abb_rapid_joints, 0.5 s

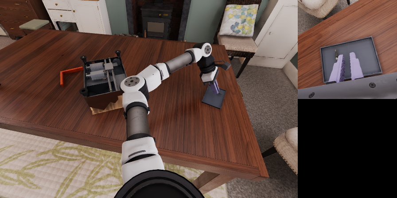R joints -26 84 82 73 67 80 64, 809 -227 47, -19 -54 -82, -95 32 0, 13. Torso joints 512. Base. Head 11 48. Camera 247 15 542, 66 13 -74, 19 -98 0
MoveAbsJ [-26.2,83.8,82.0,73.4,67.3,80.0,63.8], vmax, fine, tool0;
g_MoveTo 13.3;
Set_torso [512.1];
Set_base [0.0,0.0,0.0];
Set_head [10.8,48.1];

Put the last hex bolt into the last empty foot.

MoveAbsJ [-23.2,76.0,74.2,54.7,56.7,85.0,80.6], vmax, fine, tool0;
